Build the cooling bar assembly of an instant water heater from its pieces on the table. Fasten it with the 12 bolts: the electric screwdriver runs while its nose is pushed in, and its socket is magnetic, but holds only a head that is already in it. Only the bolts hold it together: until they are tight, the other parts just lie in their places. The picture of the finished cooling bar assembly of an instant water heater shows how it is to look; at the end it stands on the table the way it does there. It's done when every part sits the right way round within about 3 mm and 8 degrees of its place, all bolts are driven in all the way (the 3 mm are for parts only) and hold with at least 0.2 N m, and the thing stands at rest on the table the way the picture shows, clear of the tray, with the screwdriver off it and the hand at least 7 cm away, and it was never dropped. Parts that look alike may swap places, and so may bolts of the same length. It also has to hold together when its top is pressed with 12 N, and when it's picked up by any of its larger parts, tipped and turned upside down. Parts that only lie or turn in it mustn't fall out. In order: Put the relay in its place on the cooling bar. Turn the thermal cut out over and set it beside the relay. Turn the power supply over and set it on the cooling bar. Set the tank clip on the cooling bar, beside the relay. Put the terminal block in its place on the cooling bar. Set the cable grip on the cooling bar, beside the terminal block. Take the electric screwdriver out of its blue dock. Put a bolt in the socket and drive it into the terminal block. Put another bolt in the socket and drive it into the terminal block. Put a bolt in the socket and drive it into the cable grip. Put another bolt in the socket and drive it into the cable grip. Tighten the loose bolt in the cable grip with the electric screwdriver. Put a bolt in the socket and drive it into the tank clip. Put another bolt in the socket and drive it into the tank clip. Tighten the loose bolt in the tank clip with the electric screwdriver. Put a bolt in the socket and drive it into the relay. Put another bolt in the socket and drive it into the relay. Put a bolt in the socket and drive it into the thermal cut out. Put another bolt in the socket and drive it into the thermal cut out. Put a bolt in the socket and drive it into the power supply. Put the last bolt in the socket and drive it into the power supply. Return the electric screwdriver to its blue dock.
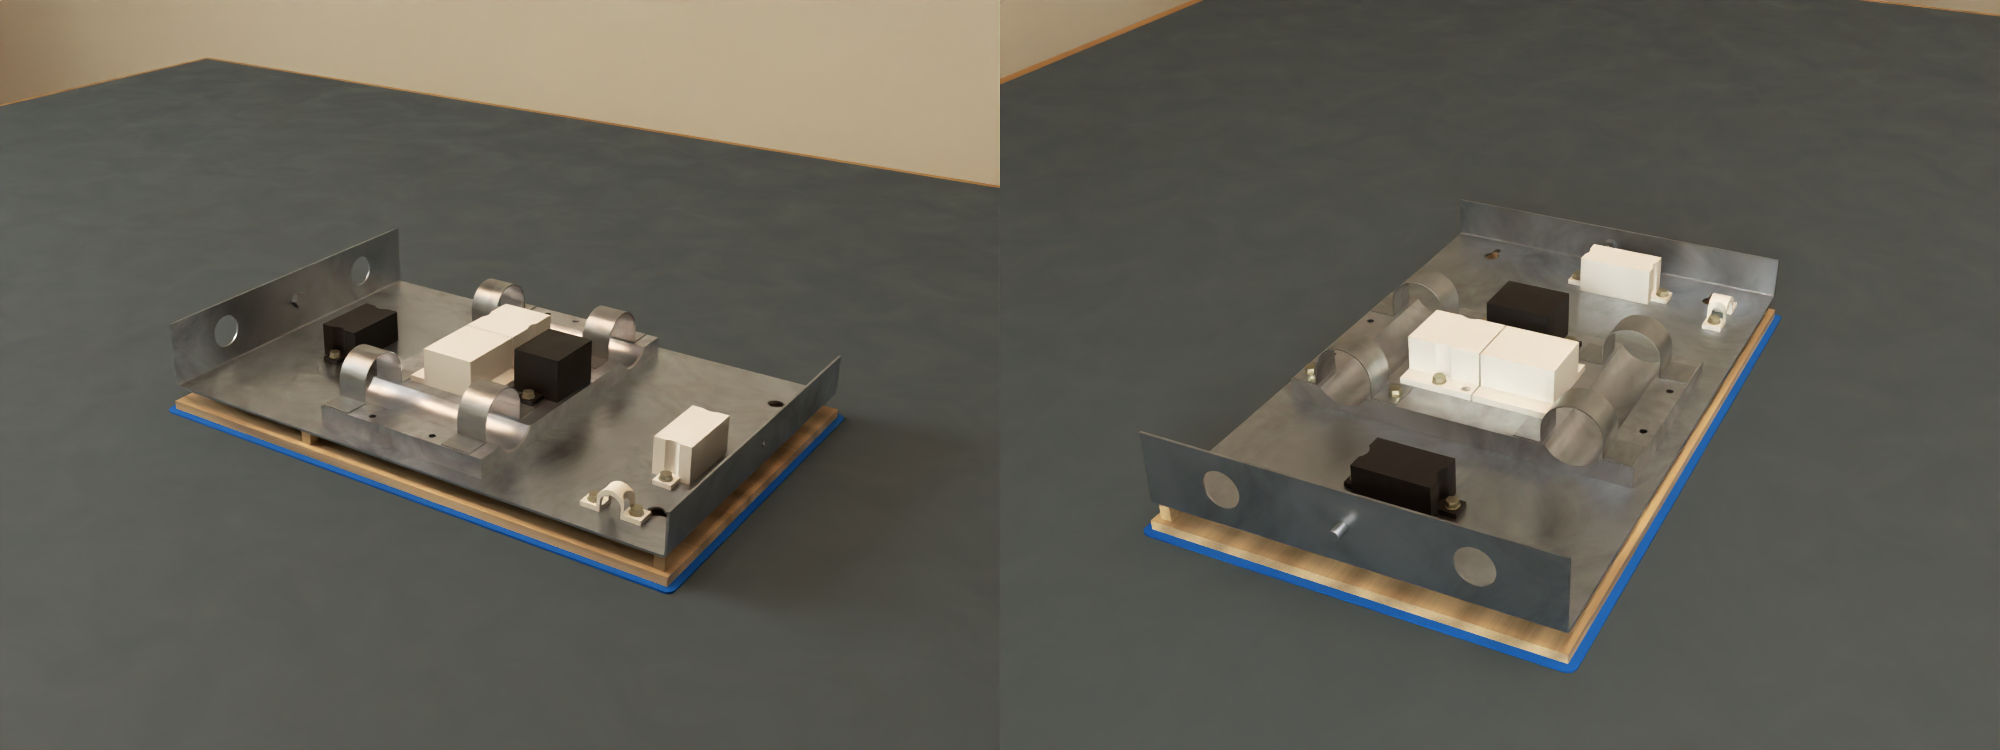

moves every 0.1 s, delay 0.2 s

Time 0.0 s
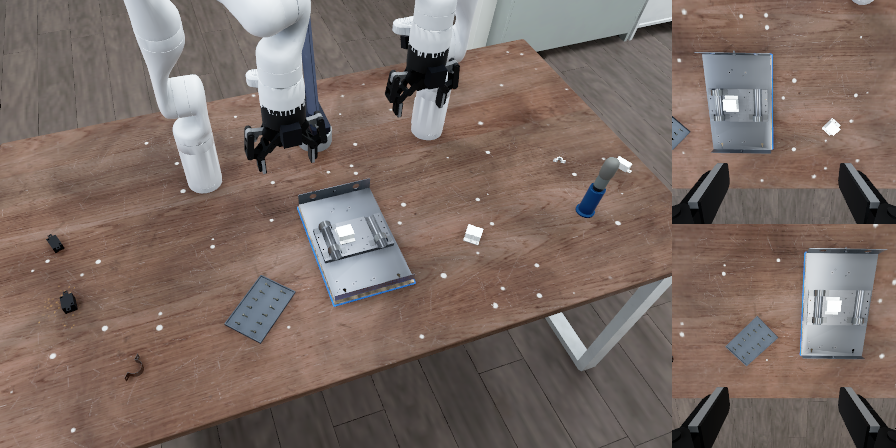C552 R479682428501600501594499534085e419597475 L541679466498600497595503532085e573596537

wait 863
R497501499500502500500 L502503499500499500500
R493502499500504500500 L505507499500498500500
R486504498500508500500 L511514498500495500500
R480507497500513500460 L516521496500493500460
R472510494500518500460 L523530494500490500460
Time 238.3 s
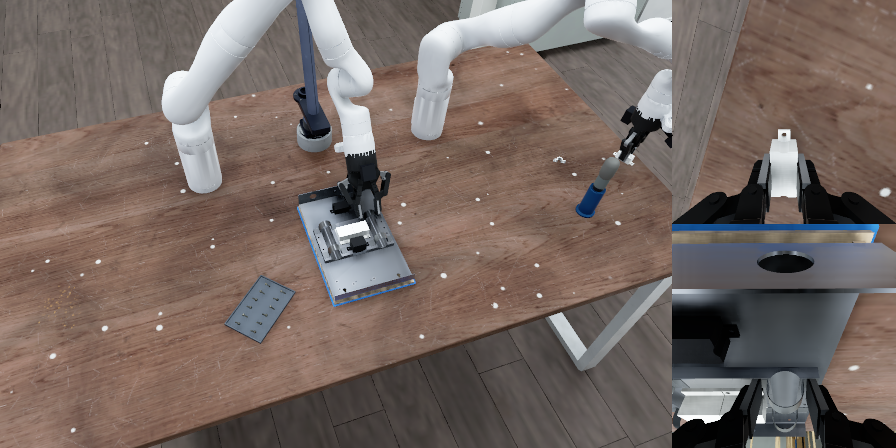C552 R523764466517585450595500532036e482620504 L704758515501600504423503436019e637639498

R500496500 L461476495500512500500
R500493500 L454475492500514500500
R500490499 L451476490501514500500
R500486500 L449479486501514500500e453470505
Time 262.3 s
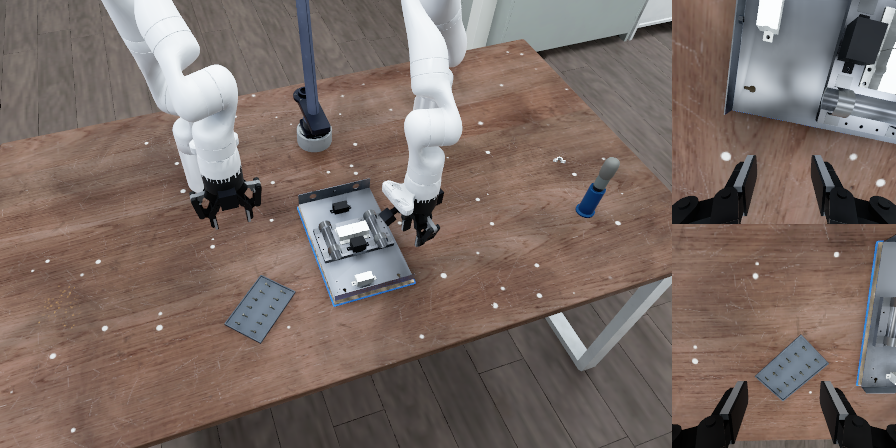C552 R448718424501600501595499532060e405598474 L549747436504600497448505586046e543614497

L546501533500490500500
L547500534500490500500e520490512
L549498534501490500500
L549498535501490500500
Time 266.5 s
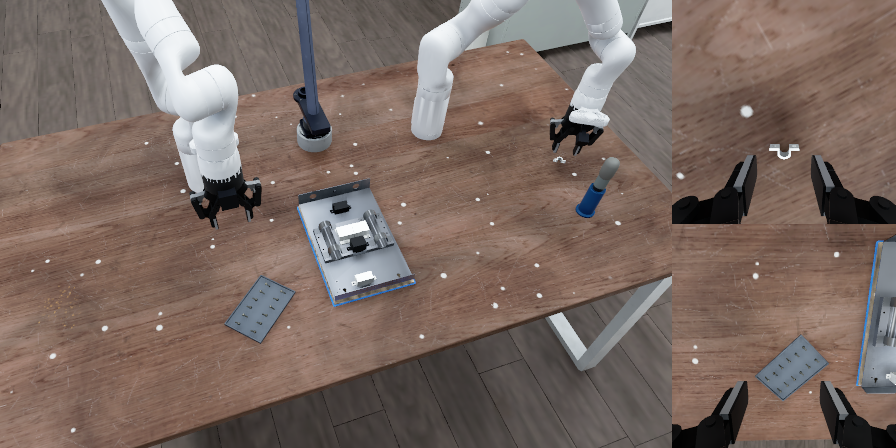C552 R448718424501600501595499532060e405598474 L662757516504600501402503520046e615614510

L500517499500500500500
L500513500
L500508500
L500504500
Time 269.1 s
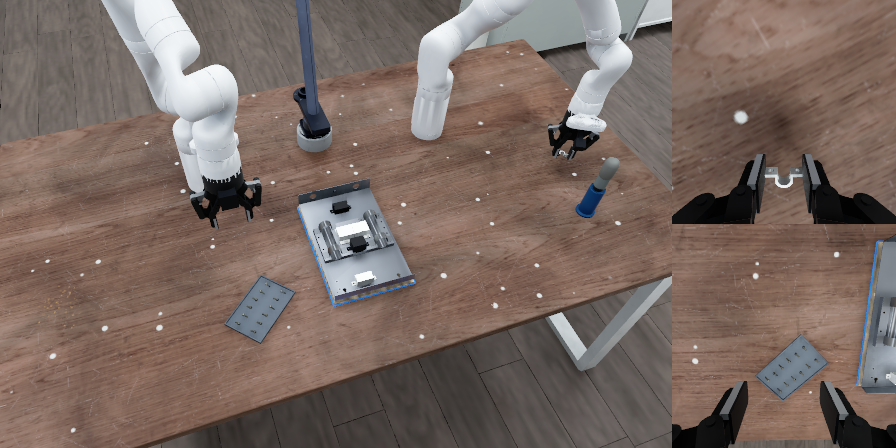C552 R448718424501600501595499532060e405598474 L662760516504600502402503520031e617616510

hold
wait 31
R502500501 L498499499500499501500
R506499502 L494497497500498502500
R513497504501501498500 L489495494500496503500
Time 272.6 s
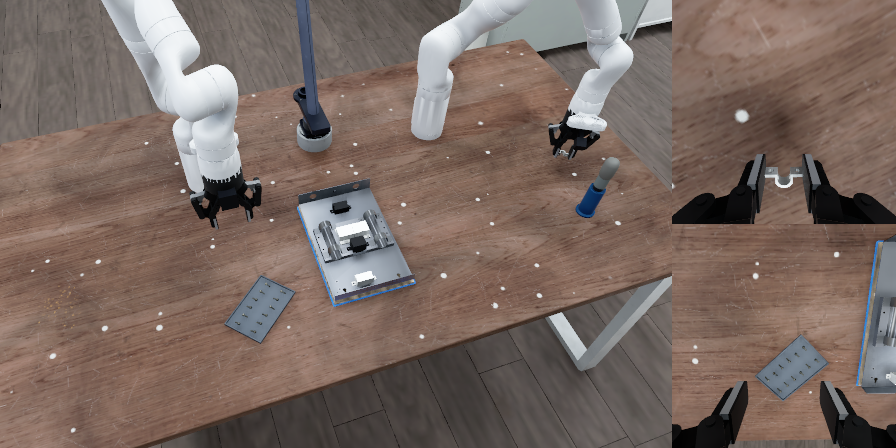C552 R448718424501600501595499532060e405598474 L662760516503600502402503520031e617616510

R522494507501503497500 L481492490500493505500
R531493511501504496462 L472488485501489508500e483497488
R541492515500505495500 L464484481501486510500
R548493518501505494500 L457482477502484512500
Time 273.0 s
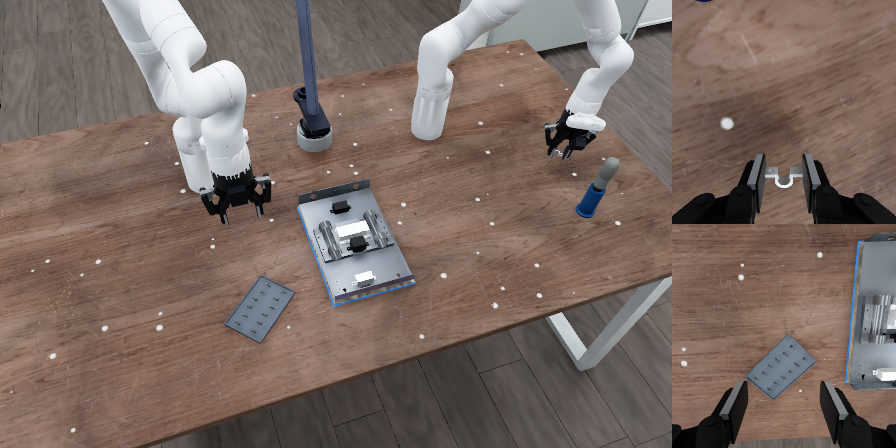C552 R456716426504600502596496529060e405598474 L656758513497600501401497512031e615615509

R553493519501505494500 L452481475502482514500e477496489
R554496519502506494500 L450482474503482514500
R554498520502506493500 L450484474504482514500
R553501521502506493500 L450485474505483515500
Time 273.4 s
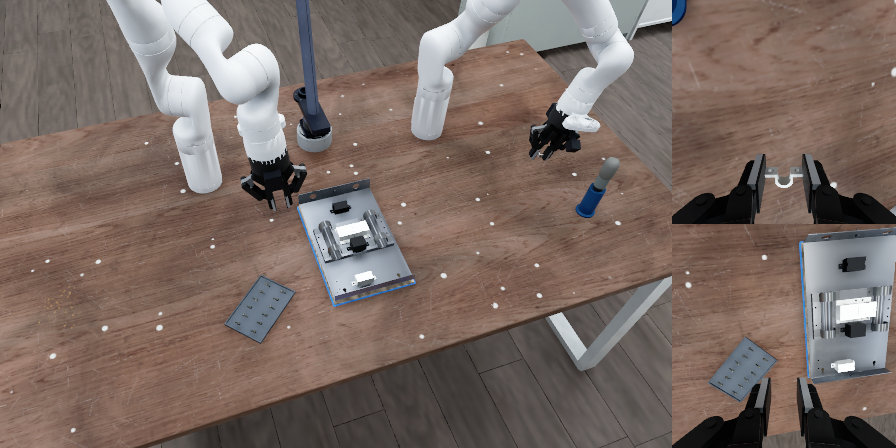C552 R477713433512599502597488522021e409598472 L638750504480598501403481487031e604612505

R553501520501506493500 L451485473505483515500
R549502518501505494500 L451486473506483515500e488504487
R541502514501504494500 L450487473507483515500
R531503510501504495500 L450488473508484515500
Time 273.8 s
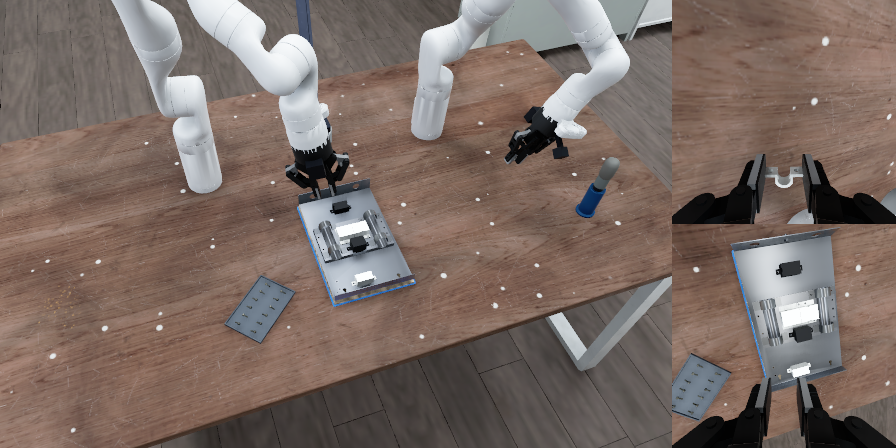C552 R499713442521598503597479512022e416600466 L617744494461592501415465461031e597611501

R520502507501503496500 L449488473508484515500
R511502504 L448488473509485515500e488506486
L449488473510485515500
L450489472511486515500
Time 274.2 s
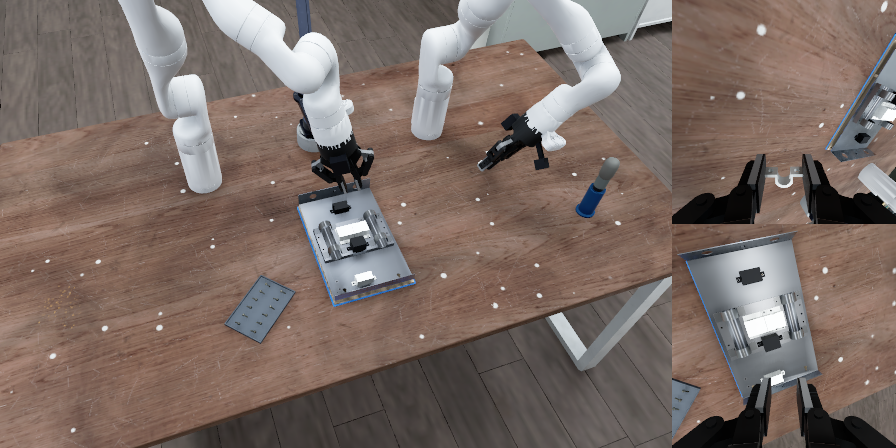C552 R511714446526596503596474507022e422601462 L596740483443582500435455438031e591613497

L450490472511486515500
R500500500 L450491472512487515500e487511482
L450491473512487514500
L449491473513488515500
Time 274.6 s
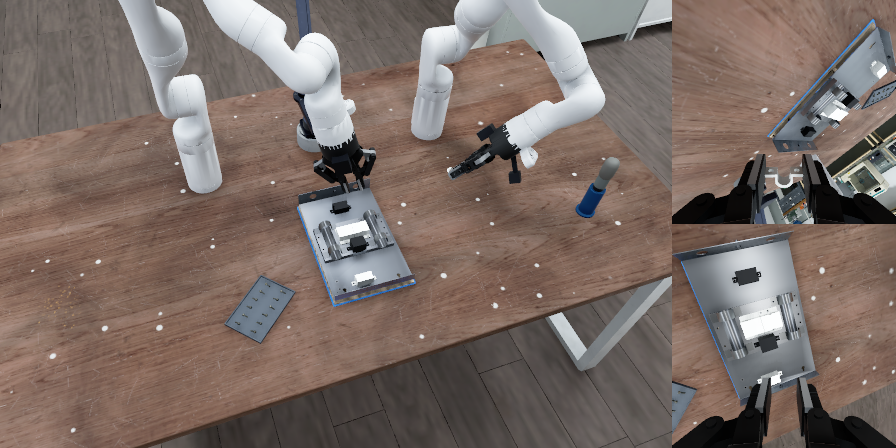C552 R512715446527596503596473507022e423602462 L575735473428569500459457420031e586616490

L450492474513489515500
L450494474514489515500e486517479
L449496474514490515500
L449496474514491515500
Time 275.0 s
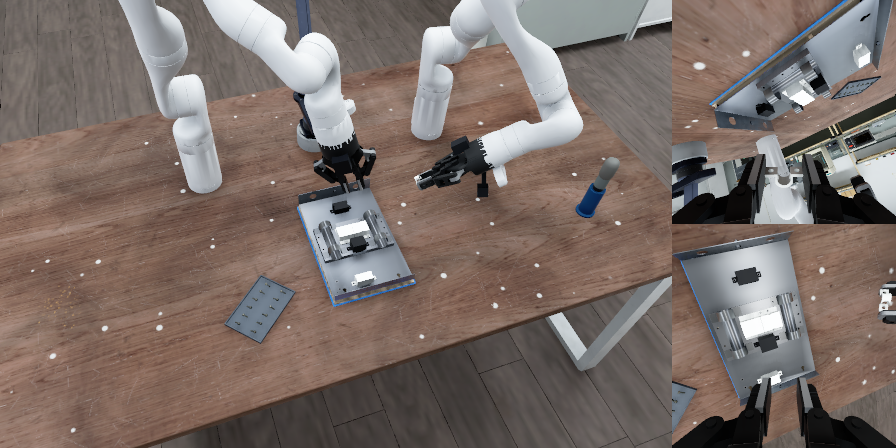C552 R512715446527596503596473507022e423602462 L550732461414551500483471406031e578623481

L451495475515492514500
L455495477514492513500e485518483
L462497479511494511500
L471500483509495509500
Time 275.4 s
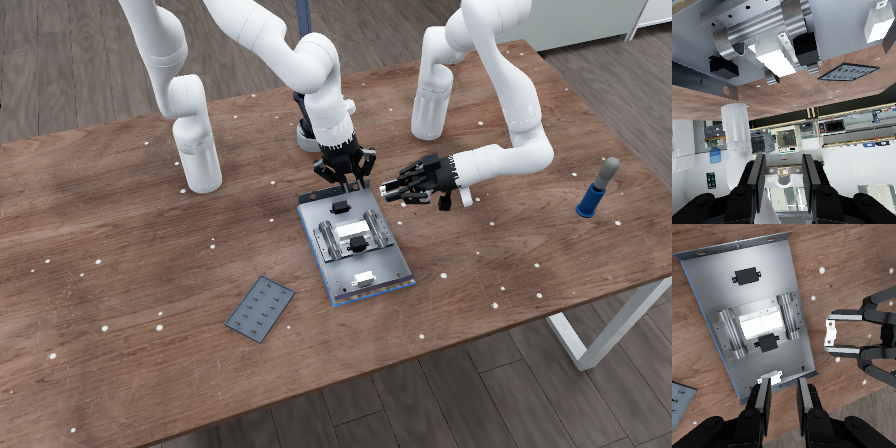C552 R512715446527596503596473507022e423602462 L531730453406535499496488401031e573629475

L480501488506496506500
L489501492503498504500
L495501496
hold
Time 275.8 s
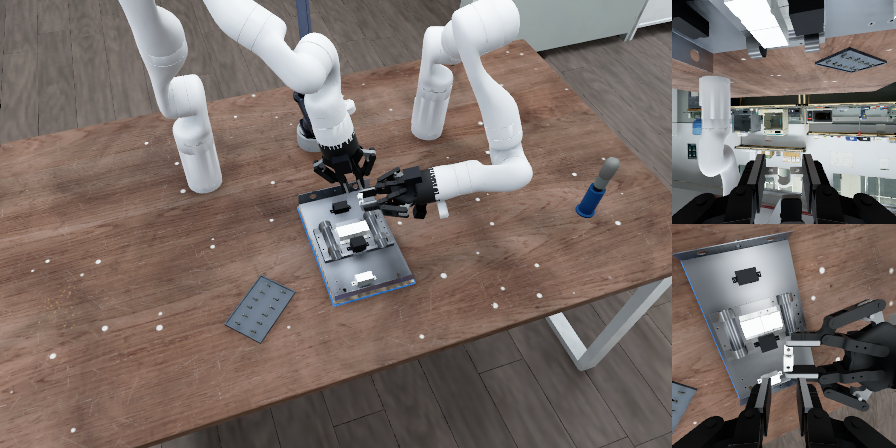C552 R512715446527596503596473507022e423602462 L519729447403524497503500400031e569635469

L500500500500499500500
hold
hold
hold
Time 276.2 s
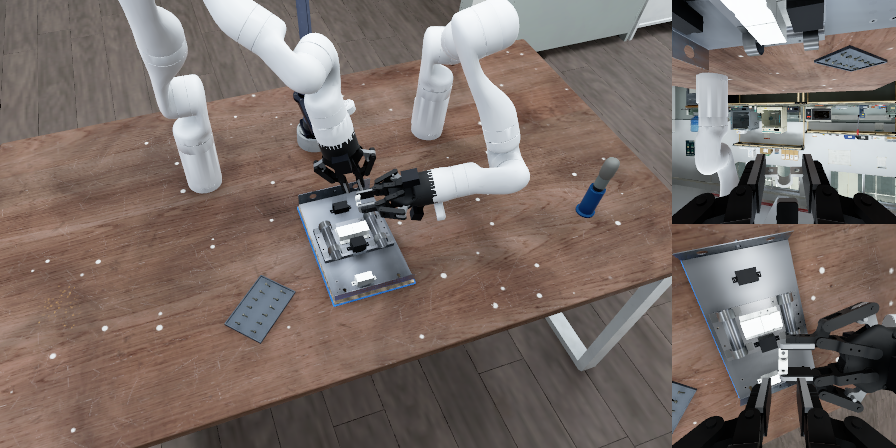C552 R512715446527596503596473507022e423602462 L519730447403523497504501400031e569636468

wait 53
R500502501
R501505501
R502511502
R504516502
R504518502501500500500
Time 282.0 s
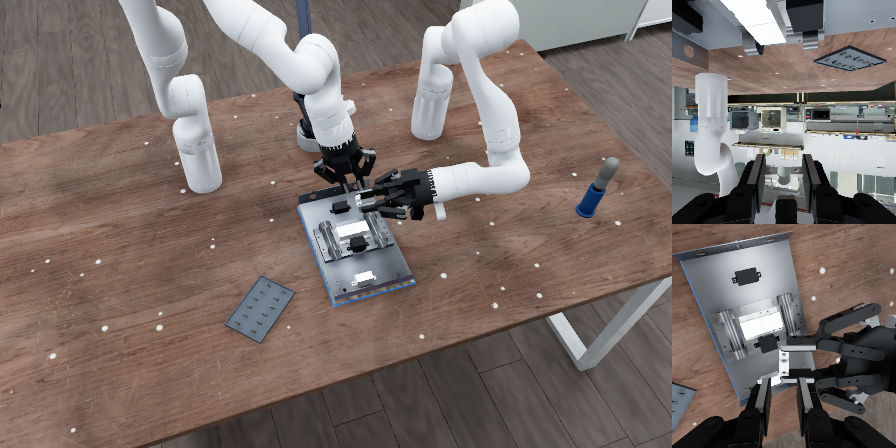C552 R512716446527596504596473507022e423602461 L519730446403524497504501400031e569636469

R504517501
R503512501
R503507501
R501503500
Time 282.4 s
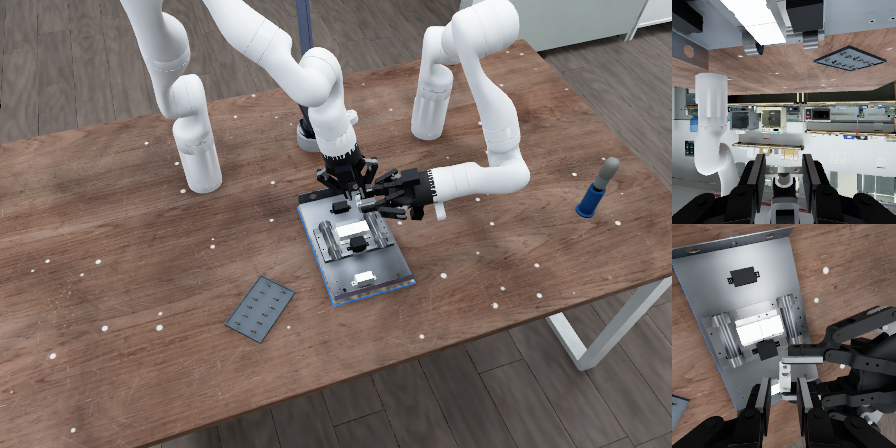C552 R514723447527596504596473507022e427604457 L519730446403524497504501400031e569636469

hold
R500500500
R500500500500500500478
hold
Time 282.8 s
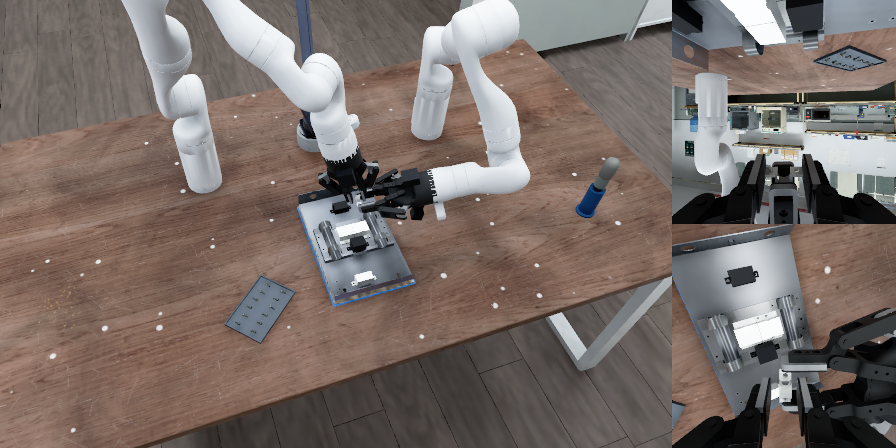C552 R514725447527596504596473507022e428604456 L519730446403524497504501400031e569636469

hold
R500500500
hold
hold
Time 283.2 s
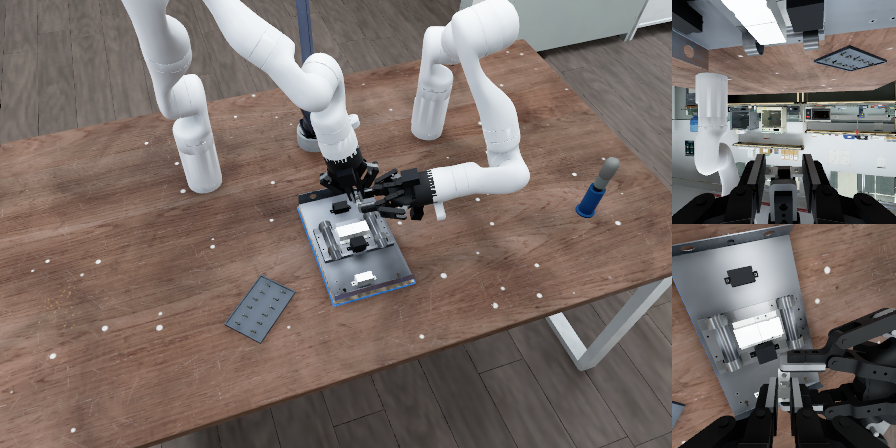C552 R515725447527596504596473507009e428604456 L519730446403524497504501400031e569636469

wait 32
L501500500500500500515
hold
hold
hold
hold
hold
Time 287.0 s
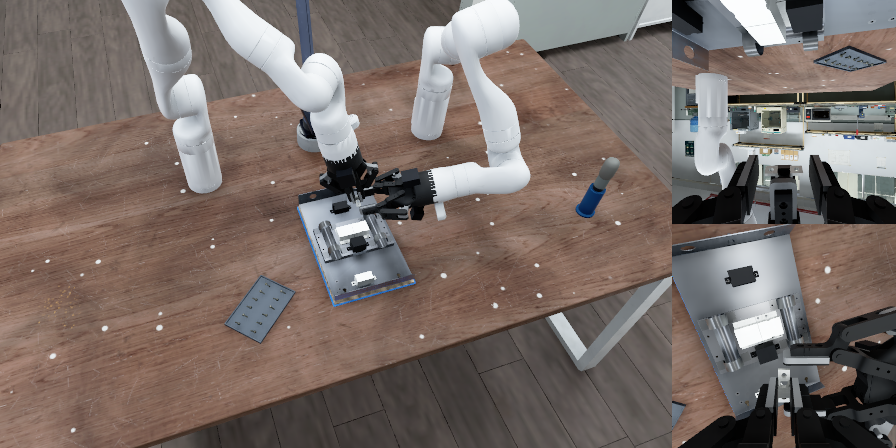C552 R514725447527596504596473507009e428604456 L519730446403524497504501400046e569636469

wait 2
L501499500
L502499500
L506498499
L511497500
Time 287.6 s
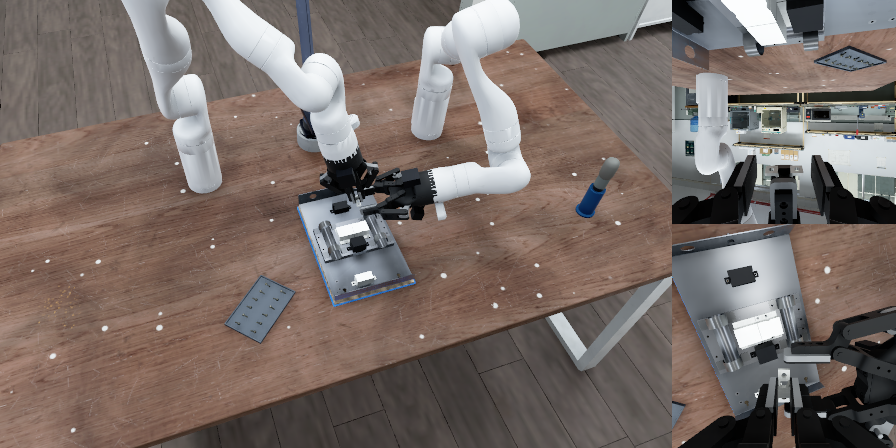C552 R514725447527596504596473507009e428604456 L519729447403524497504501400046e569636469

L516496500
L519496501
R500499500 L523495502500500499500e509498502
R500498500 L528493502499500497500
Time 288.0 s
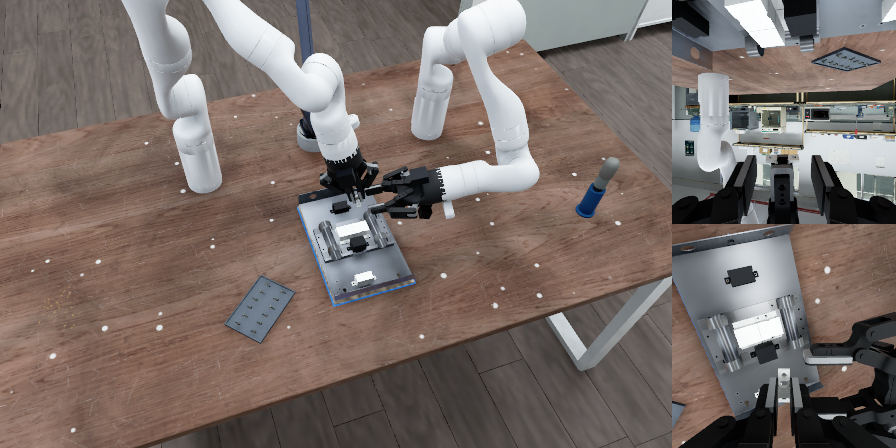C552 R514725447527596504596473507009e428604456 L524728446403524496504501400046e572635469

R499496499 L532491504498501495500
R498495498 L536490506498502493500
R498497495499499501500 L541490509497502490514
R496502490499498503500 L547491511496503487500
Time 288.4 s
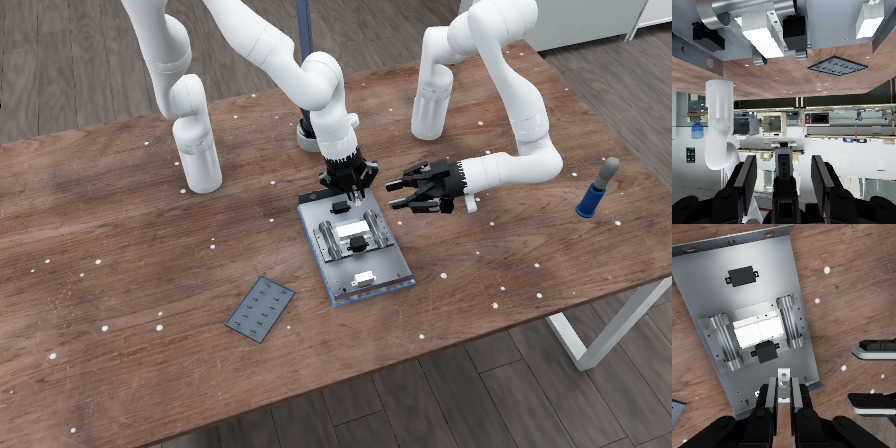C552 R514724447527596504596473507009e427604457 L537725448404529496504498400046e576632472

R494512483499496505500 L552491512495504485500e506479522
R493522474498495506500 L554491512495504484500
R492532469498493507500 L555491513495504484500
R492539466497492508500 L554493513496505484500
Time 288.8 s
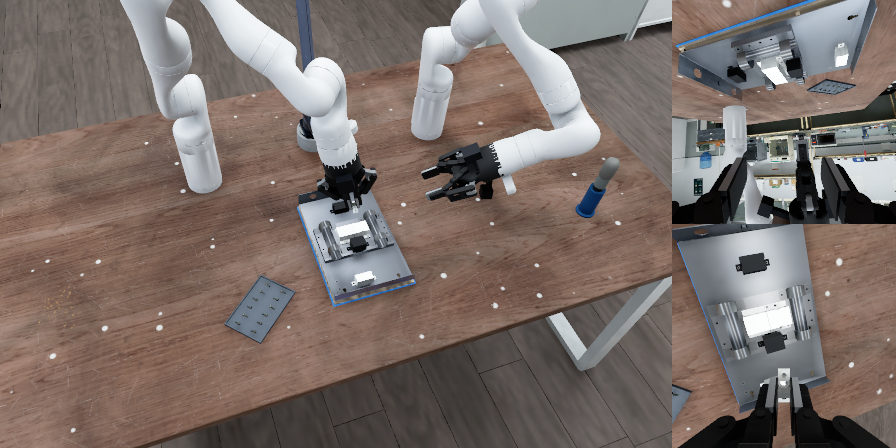C552 R512726441522598504597478512009e428605454 L557721452411546497499492400059e581624480

R490544465497492508500 L554495513496505484500e503488515
R490544468497492508500 L555495513496505484500
R491540472497493508500 L556495514496506484500
R494534476498494507500 L555495515497506483500
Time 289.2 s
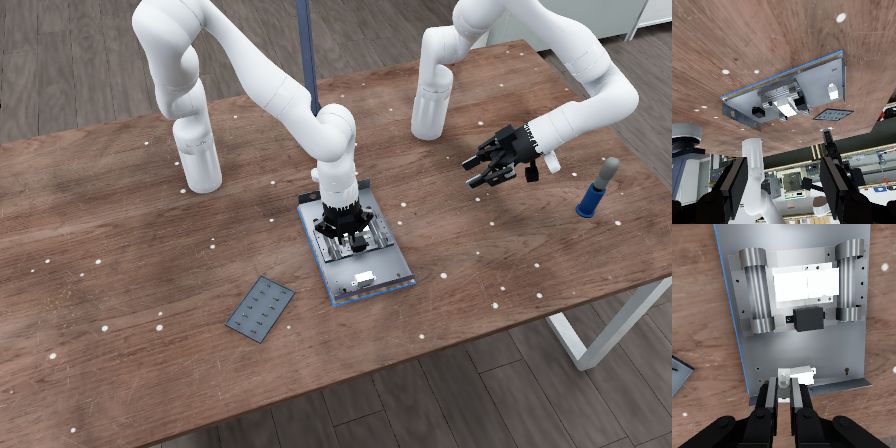C552 R508743427510599503597489523009e436615441 L581718457424565498491486401060e583617488

R496526481498495505500 L555496514497506483500
R496518487499497503500 L556497512497506484500e504496506
R499509494499498501500 L557498511498507484500
R499504498 L556499511498507484500
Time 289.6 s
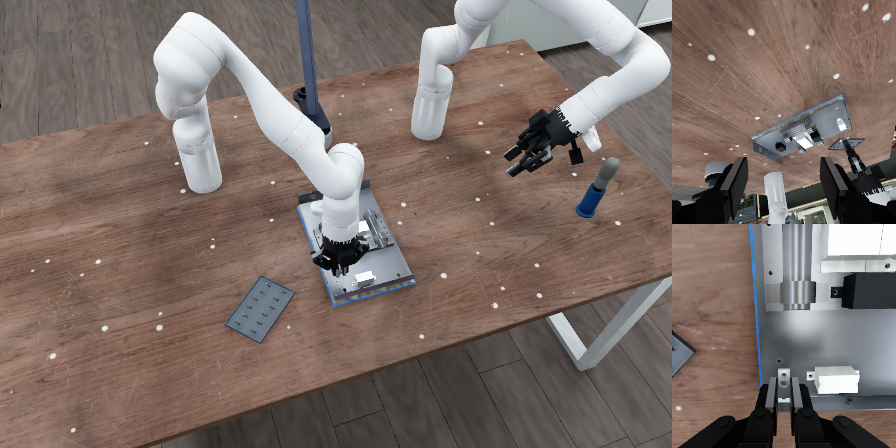C552 R504757418501600502595498531009e444625431 L605715463441581500479484403060e586613495

L556501512498507483500
L556502512498507483500
R500499500 L555502511499507484500e505501499
L556502512500507484500
